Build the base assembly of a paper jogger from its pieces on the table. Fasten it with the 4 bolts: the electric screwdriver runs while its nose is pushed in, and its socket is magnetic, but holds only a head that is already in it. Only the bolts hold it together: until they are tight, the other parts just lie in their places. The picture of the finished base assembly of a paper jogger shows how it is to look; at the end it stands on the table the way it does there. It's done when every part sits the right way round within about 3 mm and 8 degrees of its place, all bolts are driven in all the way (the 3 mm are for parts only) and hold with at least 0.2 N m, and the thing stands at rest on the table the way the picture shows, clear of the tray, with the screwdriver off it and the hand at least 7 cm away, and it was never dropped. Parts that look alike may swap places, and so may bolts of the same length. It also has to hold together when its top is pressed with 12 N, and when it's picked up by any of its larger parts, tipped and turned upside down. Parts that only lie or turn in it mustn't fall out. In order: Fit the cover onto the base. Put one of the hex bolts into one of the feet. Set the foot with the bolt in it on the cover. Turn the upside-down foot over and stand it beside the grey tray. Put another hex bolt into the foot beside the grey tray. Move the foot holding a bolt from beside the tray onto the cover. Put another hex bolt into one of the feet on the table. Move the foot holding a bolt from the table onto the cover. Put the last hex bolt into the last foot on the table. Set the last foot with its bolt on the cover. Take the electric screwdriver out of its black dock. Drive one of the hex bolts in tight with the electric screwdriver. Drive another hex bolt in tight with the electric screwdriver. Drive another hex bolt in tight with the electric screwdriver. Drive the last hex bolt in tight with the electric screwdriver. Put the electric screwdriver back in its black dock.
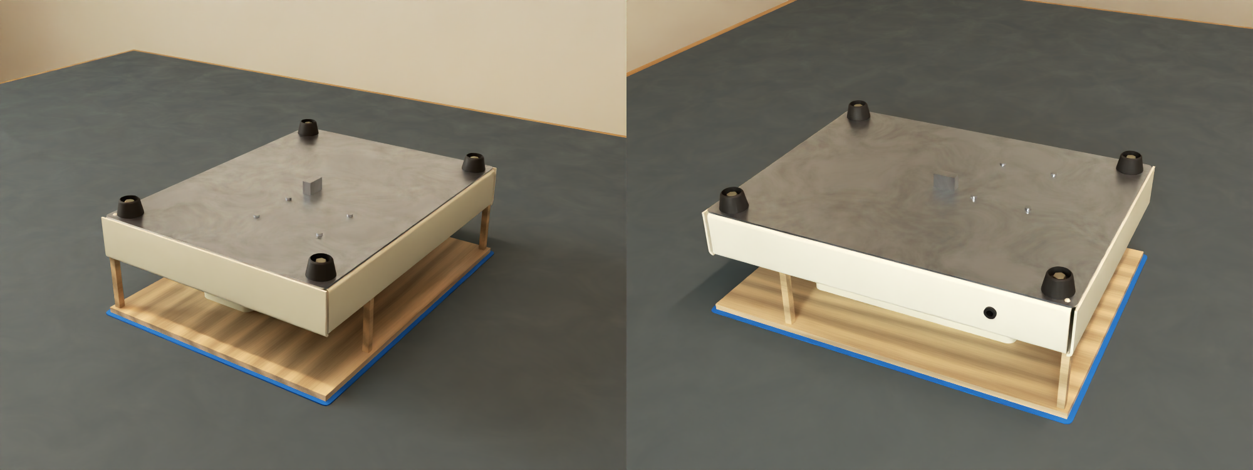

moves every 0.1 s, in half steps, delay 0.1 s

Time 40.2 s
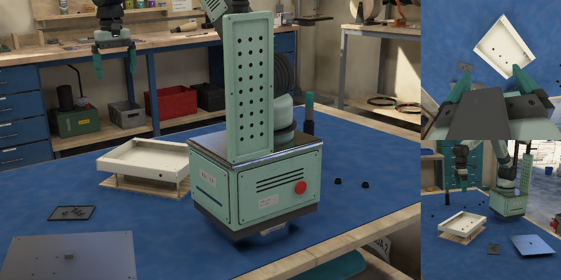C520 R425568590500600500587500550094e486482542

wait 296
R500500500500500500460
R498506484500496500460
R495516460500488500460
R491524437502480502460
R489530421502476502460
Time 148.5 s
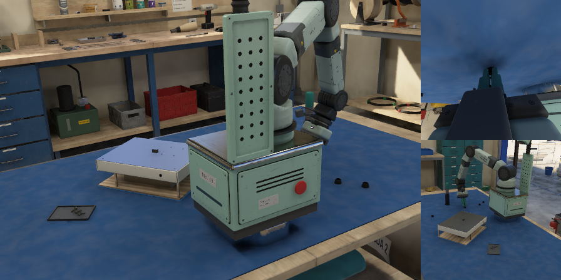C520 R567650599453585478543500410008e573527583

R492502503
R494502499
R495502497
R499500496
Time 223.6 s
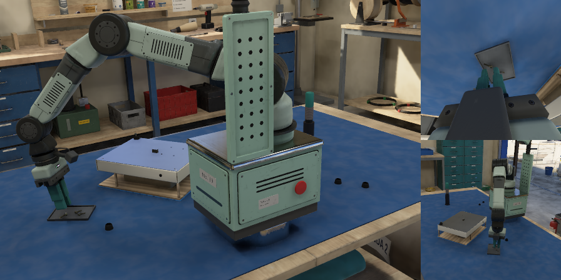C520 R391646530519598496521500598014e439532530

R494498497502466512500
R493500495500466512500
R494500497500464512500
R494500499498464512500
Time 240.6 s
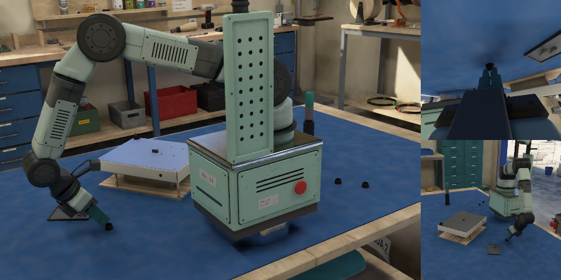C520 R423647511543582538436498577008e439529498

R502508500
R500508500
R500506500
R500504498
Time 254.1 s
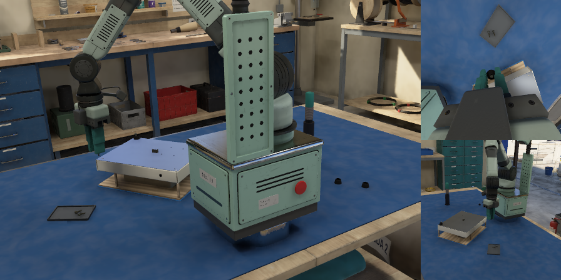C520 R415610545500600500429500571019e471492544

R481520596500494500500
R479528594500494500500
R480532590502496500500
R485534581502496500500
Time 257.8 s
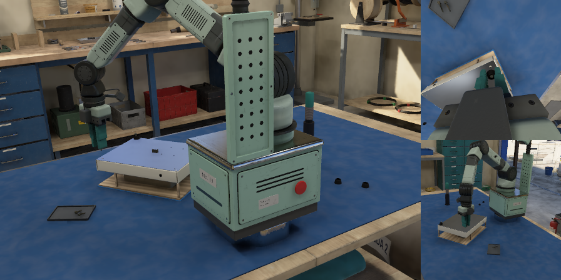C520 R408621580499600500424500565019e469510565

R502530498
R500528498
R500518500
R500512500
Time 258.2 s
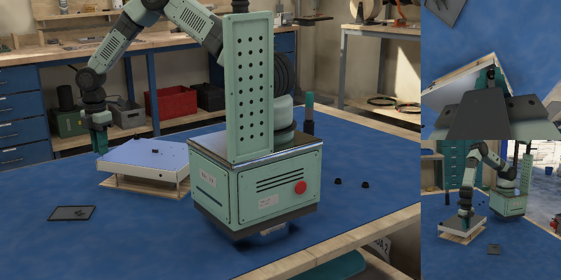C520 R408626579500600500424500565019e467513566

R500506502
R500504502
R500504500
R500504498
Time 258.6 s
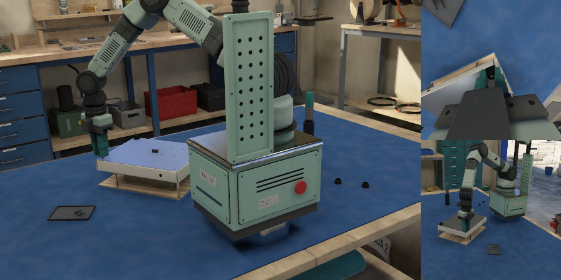C520 R408628580500600500424500565019e467514566

R498502498
hold
hold
hold
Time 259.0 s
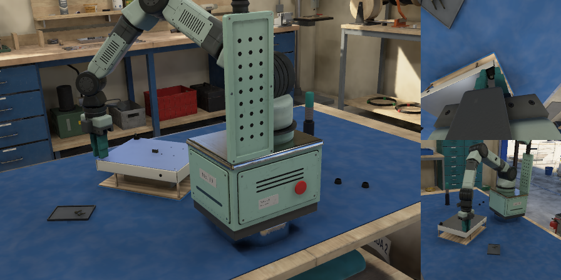C520 R408629579500600500424500565019e467515566

hold
hold
hold
hold
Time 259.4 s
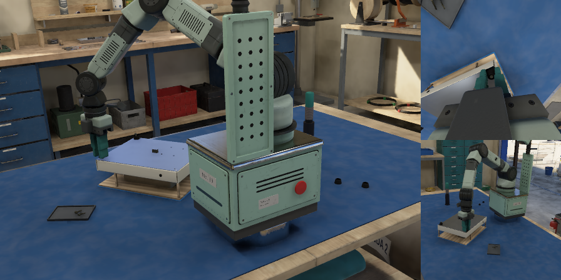C520 R408629579499600500424500565019e467515566

hold
hold
hold
hold
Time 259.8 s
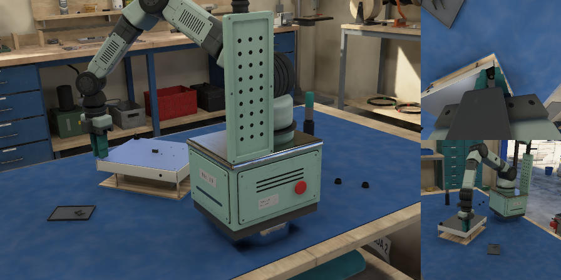C520 R408629579499600500424500565019e467514566

hold
hold
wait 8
R502502500
R502504502
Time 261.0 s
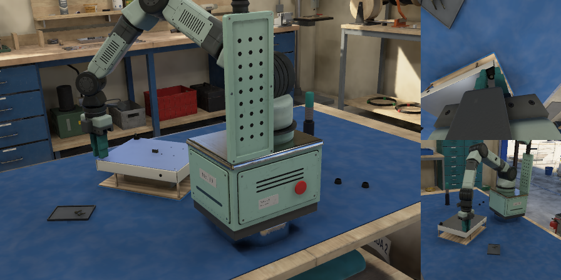C520 R408629579499600500424500565019e467514566

R503504504
R503504504
R503504504
R503504506
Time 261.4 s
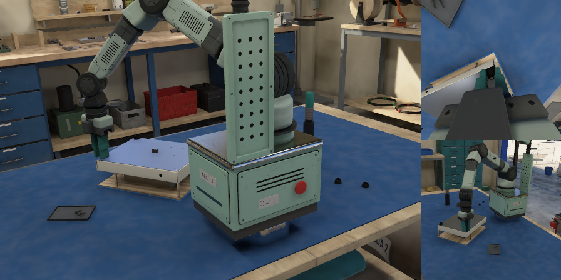C520 R409630580499600500424500565019e467515567

hold
R501502506
R500502502
R499502496
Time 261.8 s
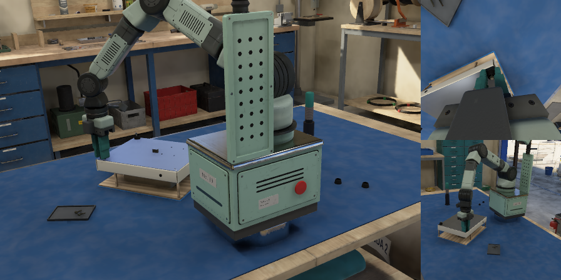C520 R409630580499600499424500565019e467515567

hold
R497504496500500500515
R500504498500500500511
hold
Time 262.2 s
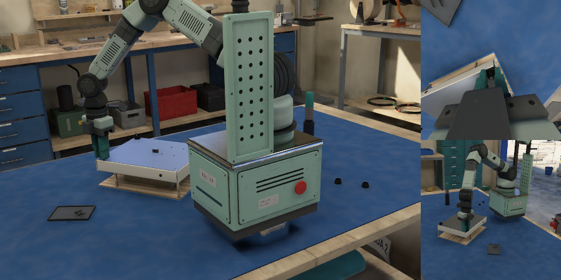C520 R409630580500600500424500565019e466515567

hold
hold
hold
hold
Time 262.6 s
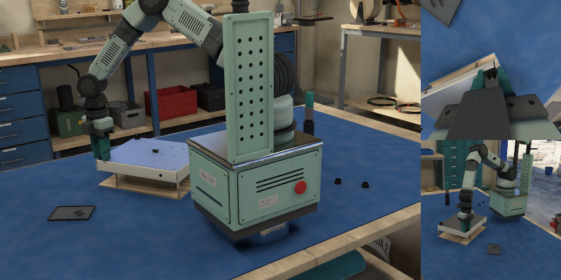C520 R409631580500600500424500565030e466515566

hold
hold
hold
hold
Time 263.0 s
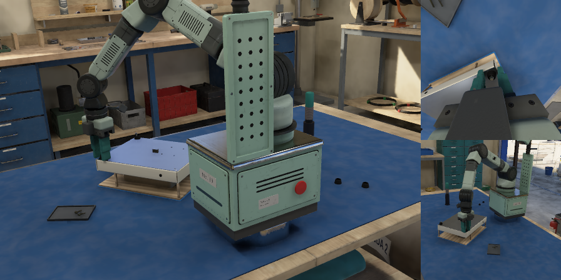C520 R409631580500600500424500565030e466515567

hold
hold
hold
hold
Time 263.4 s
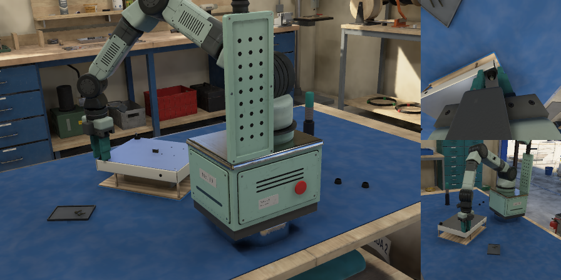C520 R409631580500600500424500565030e466515567

hold
hold
hold
hold
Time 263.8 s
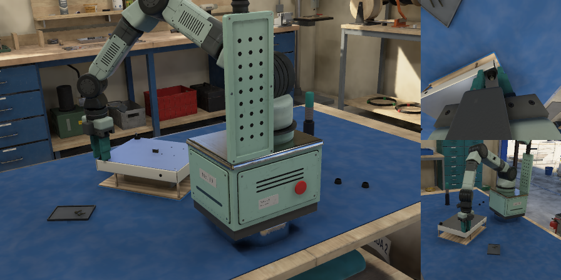C520 R409631580500600500424500565030e466515567

hold
hold
hold
hold
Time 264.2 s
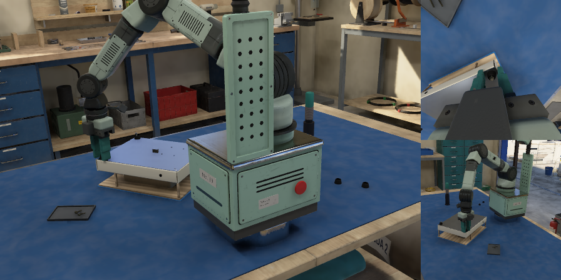C520 R409631580500600500424500565030e466515567

hold
hold
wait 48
R498486500
R498462500
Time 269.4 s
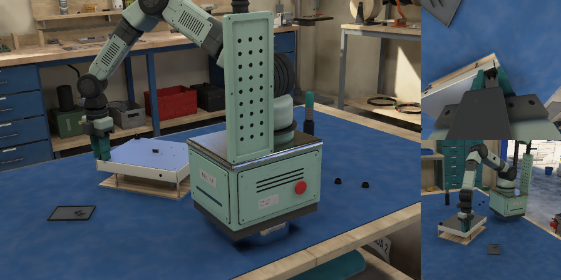C520 R409630580500600500424500565030e466515567

R496456482500496500500
R491474447500486498500
R483502418500480498484
R480528410500478500500
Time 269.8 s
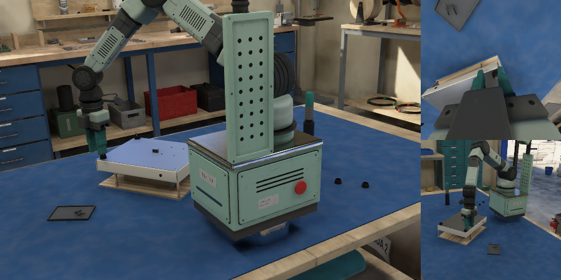C520 R407624572500600500420500560030e467510563

R478542410500478500500
R478546410500478500500
R480548412500478500500
R480552410500476500500
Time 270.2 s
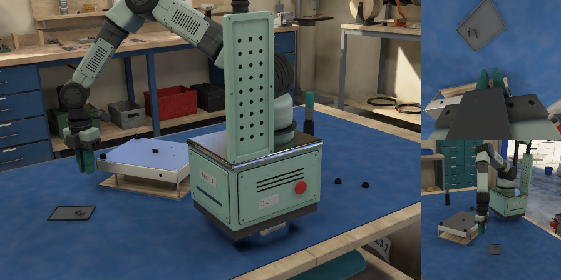C520 R403633553500600500411500546014e459513556

R482550414500478500500
R483546422500480500500
R485540437500484502500
R488530453500488502500
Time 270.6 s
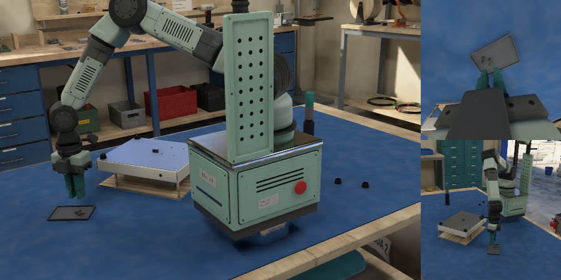C520 R399643535500600500405500532014e450520546

R492520469498492500500
R494508487
R499502496500500500500
hold
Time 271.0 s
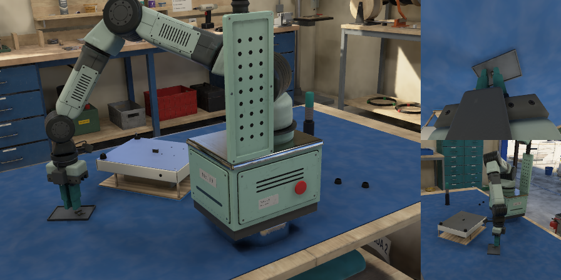C520 R397647530500600500404500527014e446524543

hold
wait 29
R501502504
R501504506
R501506508500502500500
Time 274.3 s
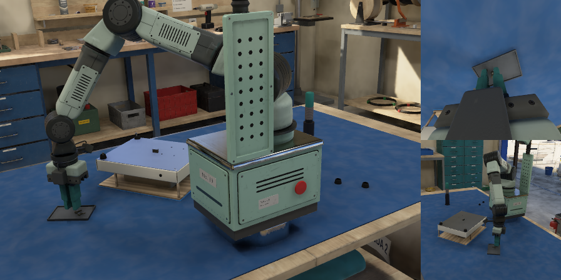C520 R398647530500600500404500527014e446524543

R501506508
R501506510500502500500
R501504510500502500500
R504502512500502500500
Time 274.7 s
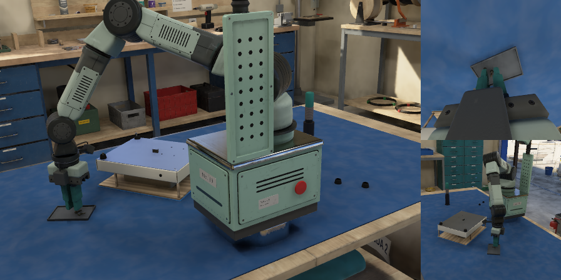C520 R398648532500600500404500529014e446525544

R504502512500502500500
R504504512500502500500
R503506510500502500500
R504506512500502500500
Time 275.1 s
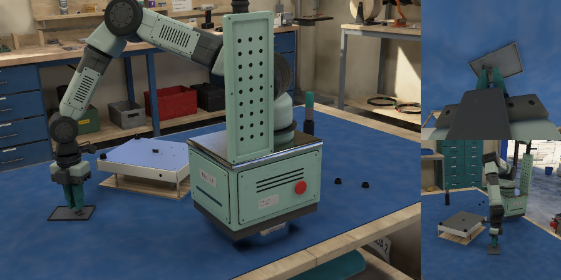C520 R398648534500600500405500530014e447525545

R503504510500502500500
R503504510500502500500
R503506510
R503508508500502500500
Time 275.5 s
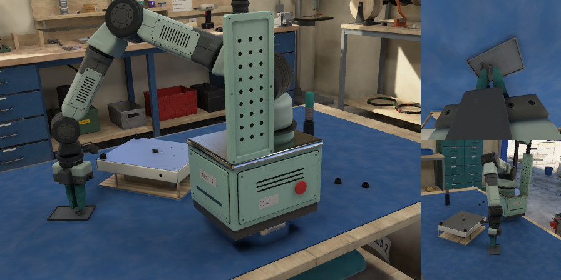C520 R399650536500600500405500532014e447526546

R501510506
R501512504
R500512502
R500512498
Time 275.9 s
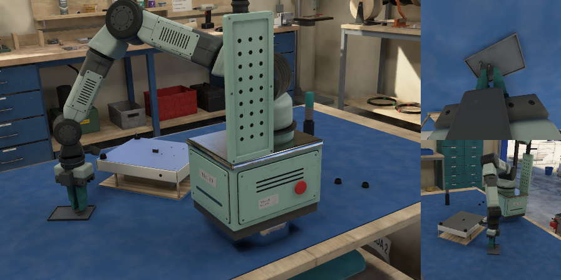C520 R400652538500600500405500532014e447527547

R500510498
hold
R500500500
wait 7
R500500500500500500486
hold
hold
hold
hold
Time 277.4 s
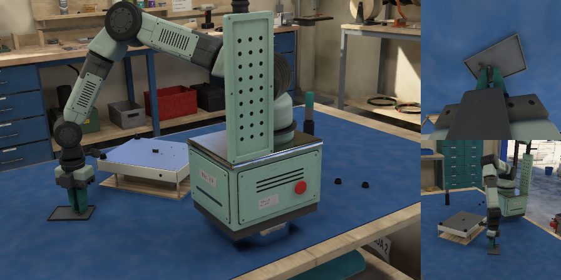C520 R399653538500600500405500532014e446528547

hold
hold
hold
hold
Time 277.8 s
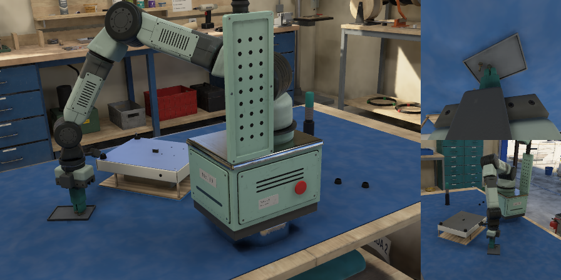C520 R399653538500600500405500532003e446528547

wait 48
R500498500
R500486498500504500500
R500474498500510500500
R498478500500520500500
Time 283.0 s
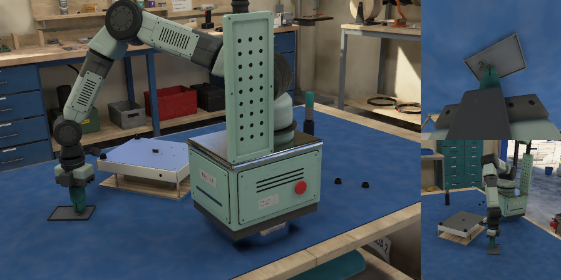C520 R399651537500600500406500535003e447527547

R498490500500528500500
R498494500500534500500
R500494500500536500500
R500494500500538500500
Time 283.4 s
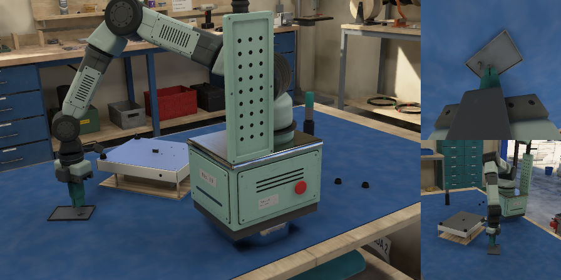C520 R399649537500600500416500554003e447524545

R500494498500536500500
R497494496500536500500
R497496496500536500500
R495496497500536500500
